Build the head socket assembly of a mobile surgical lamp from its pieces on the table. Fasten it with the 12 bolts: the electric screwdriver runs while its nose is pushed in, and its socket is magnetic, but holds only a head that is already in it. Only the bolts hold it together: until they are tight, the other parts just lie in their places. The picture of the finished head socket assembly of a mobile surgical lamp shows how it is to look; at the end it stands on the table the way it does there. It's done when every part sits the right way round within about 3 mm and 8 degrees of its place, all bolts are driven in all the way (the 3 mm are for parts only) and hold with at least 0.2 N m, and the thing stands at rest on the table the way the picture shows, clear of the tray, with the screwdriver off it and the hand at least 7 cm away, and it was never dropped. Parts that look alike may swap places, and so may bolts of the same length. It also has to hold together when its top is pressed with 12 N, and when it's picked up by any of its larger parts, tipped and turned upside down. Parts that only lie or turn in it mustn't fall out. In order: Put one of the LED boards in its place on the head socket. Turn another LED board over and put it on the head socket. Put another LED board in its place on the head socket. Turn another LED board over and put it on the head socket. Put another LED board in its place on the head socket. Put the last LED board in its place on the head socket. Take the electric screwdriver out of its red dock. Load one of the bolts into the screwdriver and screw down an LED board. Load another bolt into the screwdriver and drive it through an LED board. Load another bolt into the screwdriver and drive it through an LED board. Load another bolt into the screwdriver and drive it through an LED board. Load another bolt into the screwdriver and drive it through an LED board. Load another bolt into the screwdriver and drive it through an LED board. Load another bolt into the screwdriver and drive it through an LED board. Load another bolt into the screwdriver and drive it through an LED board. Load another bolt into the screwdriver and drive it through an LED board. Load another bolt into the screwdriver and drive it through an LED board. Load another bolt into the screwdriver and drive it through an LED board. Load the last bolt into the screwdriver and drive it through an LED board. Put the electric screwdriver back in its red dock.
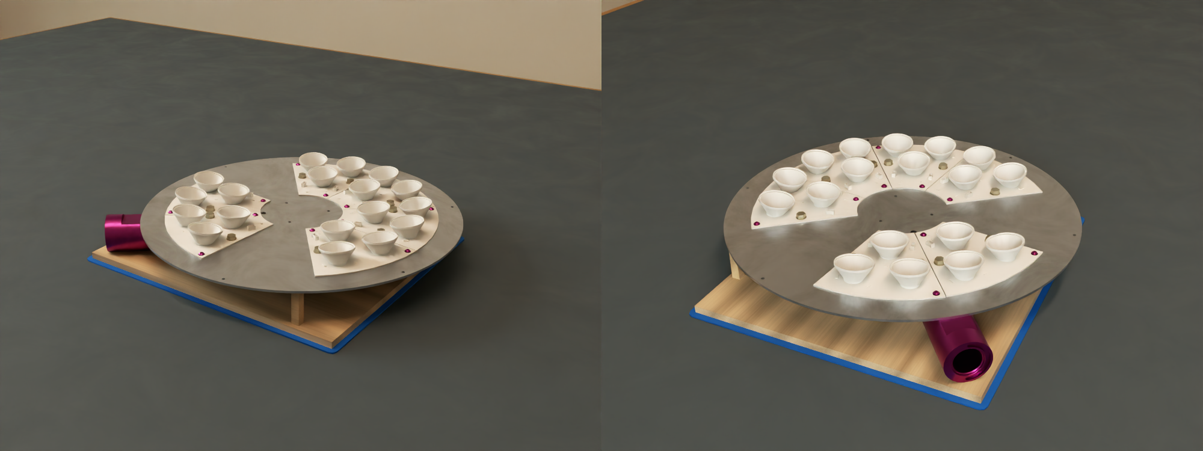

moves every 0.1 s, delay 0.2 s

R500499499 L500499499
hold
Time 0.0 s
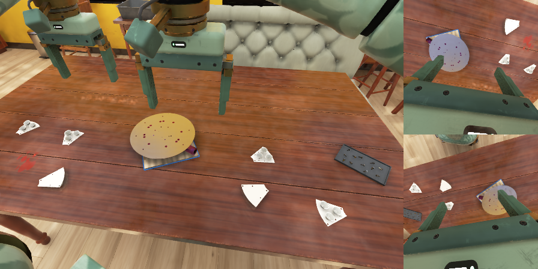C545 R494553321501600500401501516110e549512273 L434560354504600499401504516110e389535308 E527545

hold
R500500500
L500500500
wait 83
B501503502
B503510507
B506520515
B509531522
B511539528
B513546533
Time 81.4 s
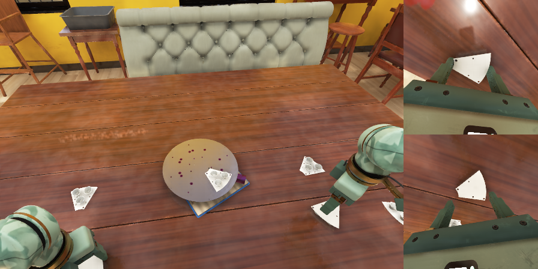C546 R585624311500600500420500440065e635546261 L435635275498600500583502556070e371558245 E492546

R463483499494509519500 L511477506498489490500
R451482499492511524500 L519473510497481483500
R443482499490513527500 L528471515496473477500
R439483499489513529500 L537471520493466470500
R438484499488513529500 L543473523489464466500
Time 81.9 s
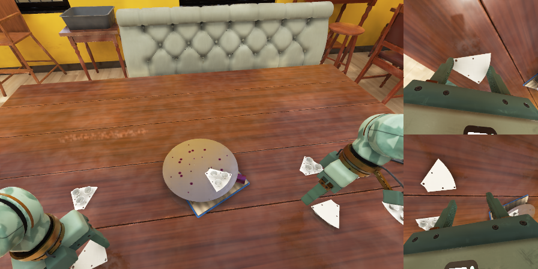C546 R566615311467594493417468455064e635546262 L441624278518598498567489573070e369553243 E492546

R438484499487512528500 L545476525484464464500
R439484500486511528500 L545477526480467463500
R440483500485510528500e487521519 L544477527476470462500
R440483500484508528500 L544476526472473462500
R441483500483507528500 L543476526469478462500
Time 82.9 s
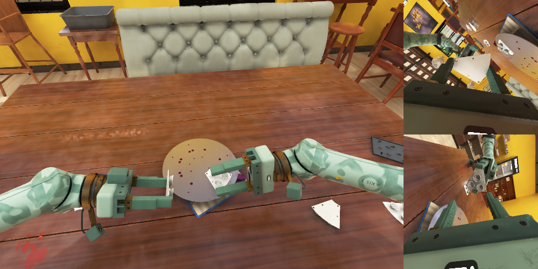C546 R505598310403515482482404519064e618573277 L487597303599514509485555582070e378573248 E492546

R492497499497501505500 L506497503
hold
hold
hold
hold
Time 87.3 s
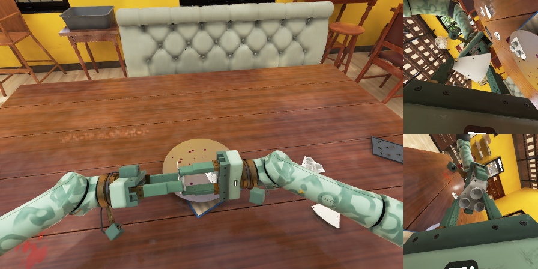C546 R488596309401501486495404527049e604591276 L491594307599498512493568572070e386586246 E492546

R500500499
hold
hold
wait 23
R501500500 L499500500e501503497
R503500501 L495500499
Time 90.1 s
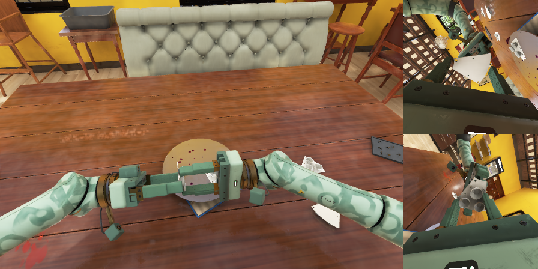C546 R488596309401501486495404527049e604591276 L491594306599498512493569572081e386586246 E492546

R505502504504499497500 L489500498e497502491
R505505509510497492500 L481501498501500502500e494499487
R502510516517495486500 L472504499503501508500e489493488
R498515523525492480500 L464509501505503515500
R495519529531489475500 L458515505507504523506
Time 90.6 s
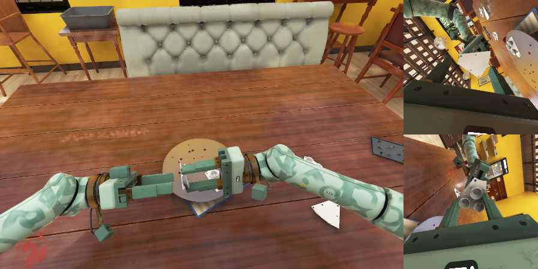C546 R490597312402511483487402516049e605589278 L485595306599500512491568573081e384587242 E492546

R494519534534487472500 L452519508510505531500
R494520536534485471500 L448522510511507536500
R495519536532481471500 L446523510510509538497
R496518536529477470500 L445523511509511538500
R496518536526474469500 L444522512508513538500
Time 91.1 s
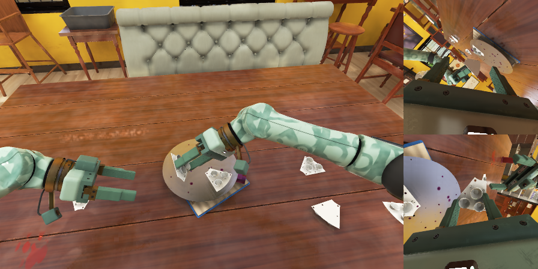C546 R486608331428568484447433448049e590571302 L456606310583555506467540585084e373568243 E492546

R497517534522472469500 L443522512506515538500
R498517532519472470500 L444522511505516538500
R498515528516474474500 L448522510503516537500
R498513522512478478500 L454521508502515533500
R498510516508483483500 L464517507501512526500
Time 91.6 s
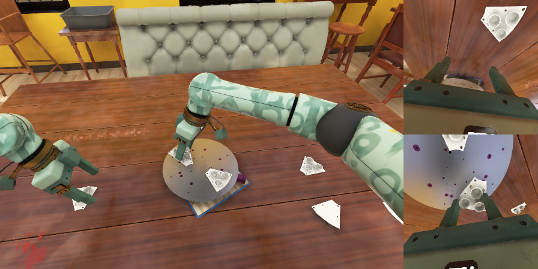C546 R484617347476597493461484409049e564559311 L428617316536593499474511596084e373561249 E492546

R498507508504489489500 L477513504500508518500
R499505503502494494500 L489508502499505511500
hold
R500501499500499500500 L501500500500501501500
L501500499
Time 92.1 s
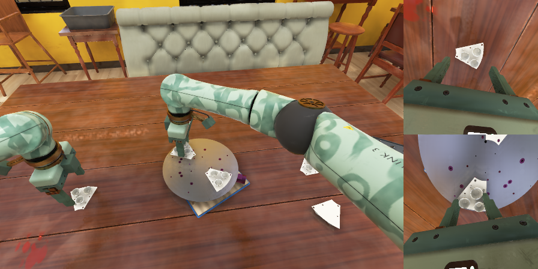C546 R484622353500600501481501402049e544556310 L413624319501600496487504599084e377560256 E492546

hold
hold
hold
hold
R500499499
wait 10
R500500499
R500501499
R501503499
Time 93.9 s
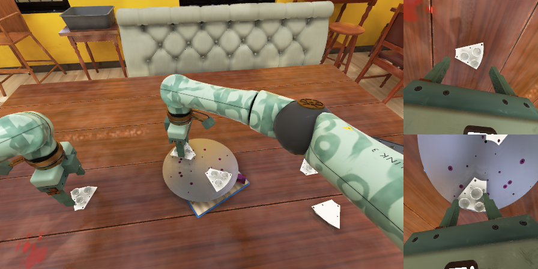C546 R484622353500600501482501402049e543557310 L413625318501600496488504599084e377561256 E492546

R501504499
R501506499
R500506499501501501500
R500505499
R501504499
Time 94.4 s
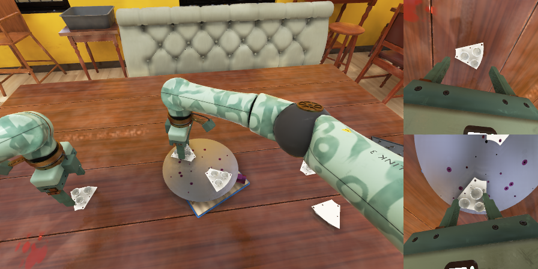C546 R484625353500600501482501402049e544558310 L413625318501600496488504599084e377561256 E492546

R500503500
hold
hold
hold
hold
hold
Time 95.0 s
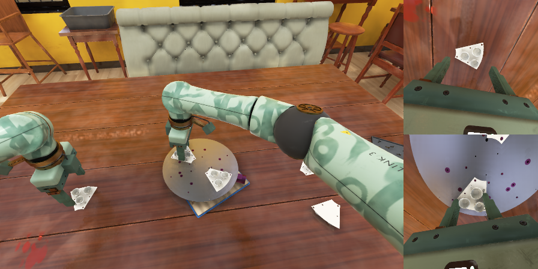C546 R484626353499600502481502402049e544559310 L413625318501600496488504599084e377561256 E492546

hold
hold
hold
R500500499
hold
hold
R500500499500500500514
R500500499500500500506
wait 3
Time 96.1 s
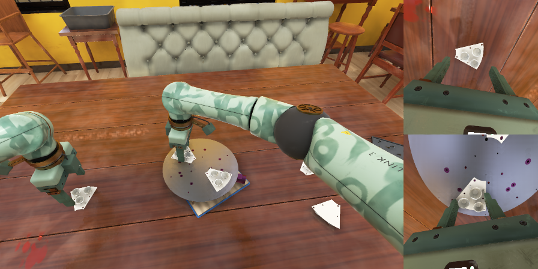C546 R484626353499600502481502402055e544559310 L413625318501600496488504599084e377561256 E492546

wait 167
L500500499500500500478
L500502499500499500500
L500506499500498500500
L499511498500497500500
L499514498500497500500
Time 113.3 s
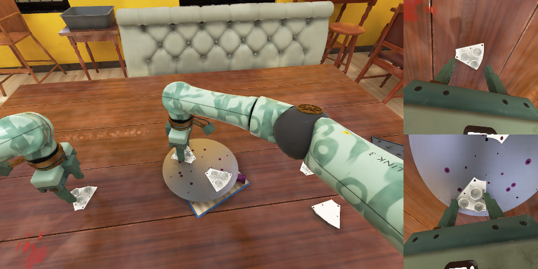C546 R484626353499600502481502402055e544559310 L413626318501600496486504599062e377561256 E492546

L499515498500497500500
L499514498
L499511499500499500500
L499508499
L500504499
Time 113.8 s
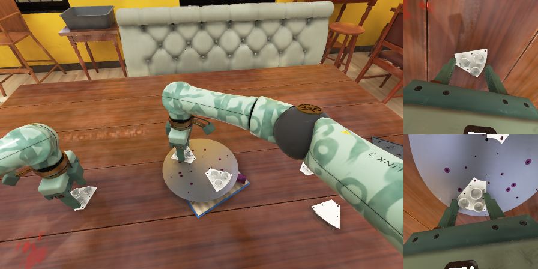C546 R484626353499600502481502402055e544559310 L412634318501600496482504598062e378564255 E492546

L500502499
hold
L500500500
L500500500500500500482
hold
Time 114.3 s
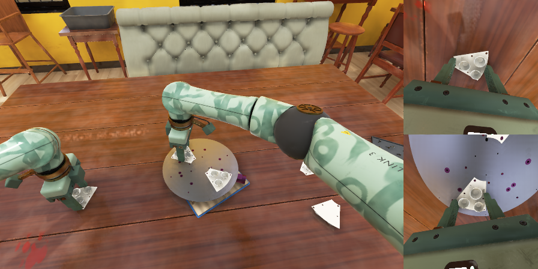C546 R484626353499600502481502402055e544559310 L412635317501600496482504598062e378565255 E492546

hold
hold
L501499500501500500495
hold
hold
hold
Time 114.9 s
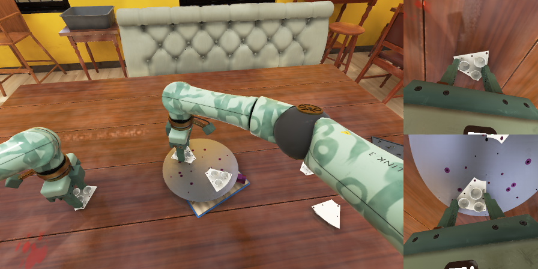C546 R484626353499600502481502402055e544559310 L412635318501600497482504598048e378565255 E492546

hold
hold
hold
hold
hold
hold
hold
hold
L500500499
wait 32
L500498500
R501495499 L500495500500499500500
R502490499 L502490500500498500500
R507485497500501500500 L507483501500495500500
R513483493500503500529 L514478504500491500500
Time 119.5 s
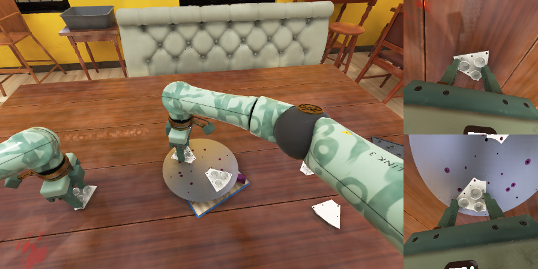C546 R484626352499600502481502402055e544559310 L412634317501600496481504598048e378565255 E492546

R524484489499505500500 L523475507500484500500
R533487485499507500500 L532474509499479500500
R541492481499508500500 L538479511499476500500
R546497478499509499500 L543486512500475500500
R548500478499510499500 L546493513500474500500
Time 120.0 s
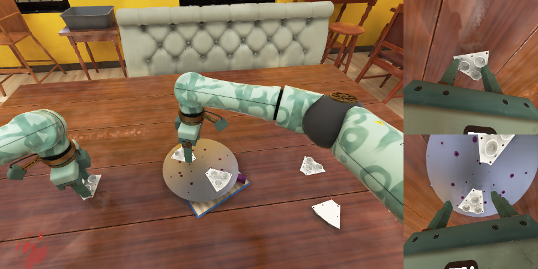C546 R493618348499600502474502403084e559555313 L421623320502600497459504591048e380560261 E492546

R548500478499510500500 L547498513500474500500
R548500478499509500500 L547499514501473500500
R548499478499509499500 L548499514501473500500
R548499477499509499500 L548499514500474499500
R548500478499509500500 L547500513501474499500
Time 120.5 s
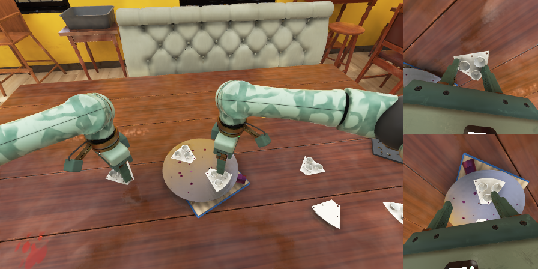C546 R519617338499600503458502409084e588553308 L446619327503600497421504561048e395558278 E492546

R548501478498510500500 L546501513501473500500
R549500477498510500500 L544502512501474500500
R548501477499509499500 L539505511501477499500
R548501477499509499500 L532508509501481499500
R547501478499509499500 L521507506500487499500
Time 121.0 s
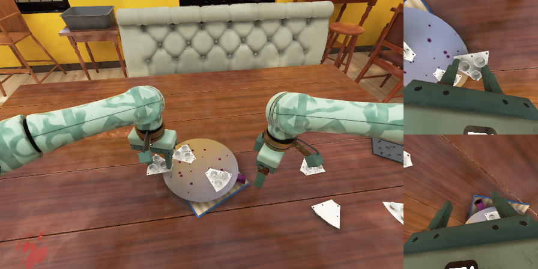C546 R545617326500600502442501418084e612550295 L471620334503600499401503516048e416557290 E492546

R547501479499509500500 L512506503500492500500
R546503479499510500500
R543506480500509499500
R536510483500508499500
R529511487499507500500
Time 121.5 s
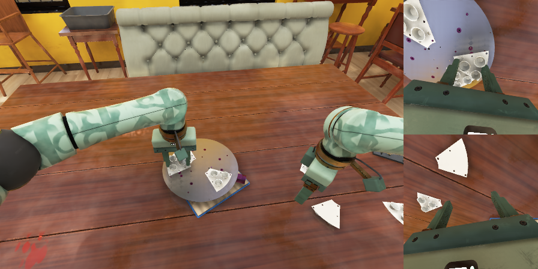C546 R570618315500600501429501430084e630547273 L482624337503600500400503494048e427558293 E492546

R521510491499505500500 L500500500
R512507494
R505504497
hold
hold
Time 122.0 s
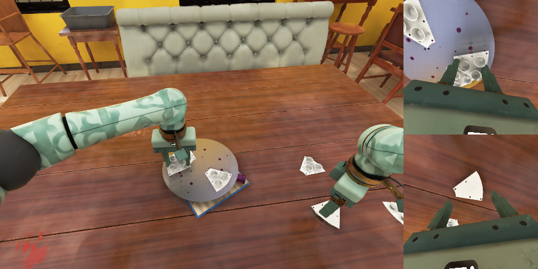C546 R584623309500600500422500437084e635544261 L482624337504600500400504494048e427558293 E492546

hold
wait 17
L500500500
L500502500
L501504500501500499500
L501505499
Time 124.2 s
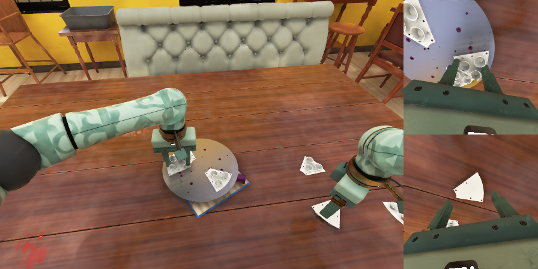C546 R585623309501600500422501437084e635544261 L482624338504600500400504494048e427558293 E492546

L500505499500500499500
L500506500500500499500
L500505500
L500503499
L500501499
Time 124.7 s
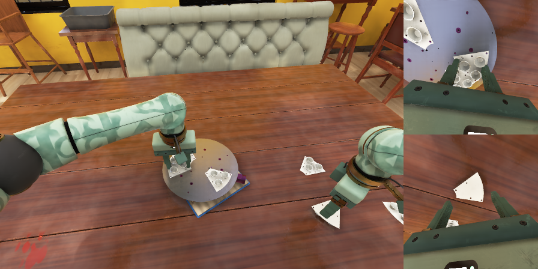C546 R585623309501600500422501437084e635544261 L482627338505600500400505494048e427560292 E492546

L500502499
hold
hold
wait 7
L500501499500500500514
L500501499500500500507
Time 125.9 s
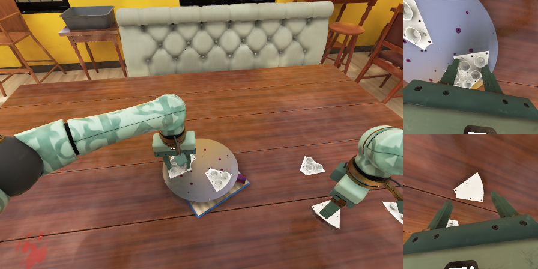C546 R585623309501600500422501437084e635544261 L482628338506600501400506494048e427560292 E492546

hold
L500499500
hold
hold
hold
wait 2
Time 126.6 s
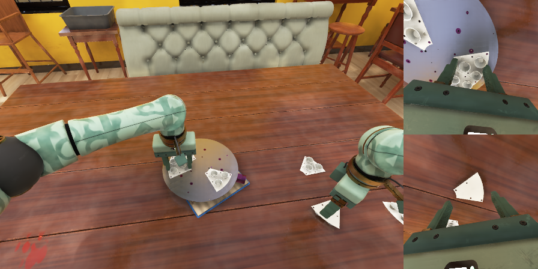C546 R585623309501600500422501437084e635544261 L482628338506600501400506494055e427561292 E492546

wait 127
R501501499
R501504498
R502509498
R503513498499501501500
R503514497
R502514497500500501500
R502512498
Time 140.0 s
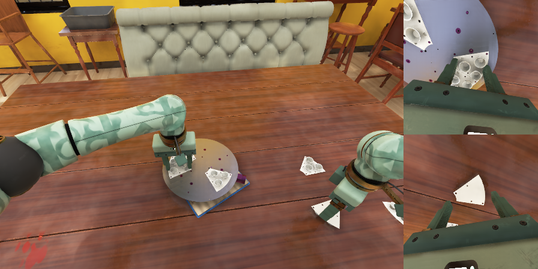C546 R586627309500600500422500438084e635545261 L482628338506600501400506494055e427561292 E492546

R501509499
R500505499
R500503499
R500501500
hold
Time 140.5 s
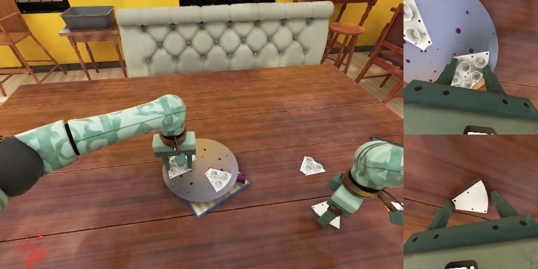C546 R586633308499600500422499438084e635546261 L482628338506600501400506494055e427561292 E492546

hold
R500499500500500500483
hold
R500500499
hold
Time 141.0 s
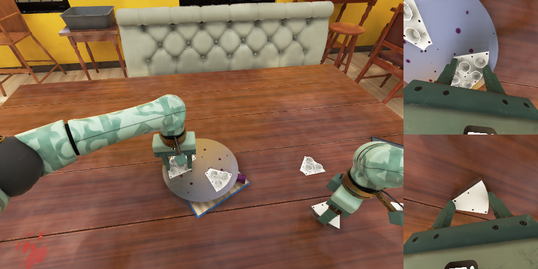C546 R586633308499600499422499438071e635547262 L482628338506600501400506494055e427561292 E492546

R500500499500500500494
R500499500
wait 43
R500498499 L500498500
R500495499 L500495500
R498489500500501501500 L500490498500498499500
R492481500499501504500 L500485496499493495500
R484474500498502508500 L501482492499487490509
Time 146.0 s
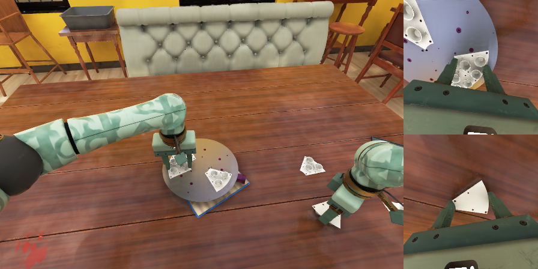C546 R586632308499600499422499438071e635546261 L482626338506600501400506494055e427560292 E492546

R473471500497505513500 L501481488497478483500
R461471499495507518500 L500481483494470477500
R451475499494507522500 L500482479491466474500
R444480500493508524500 L500482477488464471500
R440483500492508525500e494503517 L501482477485464470500
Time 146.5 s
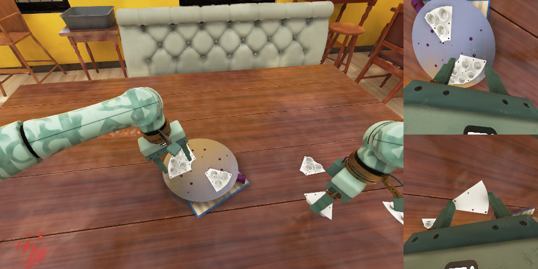C546 R572618308476597495419477445071e636544260 L483617331533594503416531456064e412559288 E492546

R439485499492508526500 L500482477481466469500
R440485499492508525500 L499482477477470468500
R440485499491508525500 L499481477474472468500
R441485499490507525500 L499480477472475468500
R442484499490506525500 L498480477469479467500
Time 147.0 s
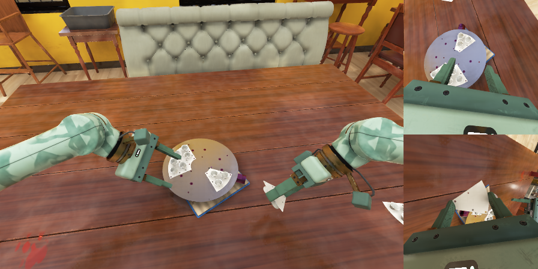C546 R537608308432572487435432465071e631548271 L485605318579561511489532406064e387570265 E492546

R441484500489505525500 L497480476467483467500
R442484500488505525500 L496481478467487468500
R442483499488505525500 L496483481470490470500
R446484500489504524500e471551507 L497485484475493475500e503525468
R452486500490504522500e468556498 L498490489483496483500e507523475
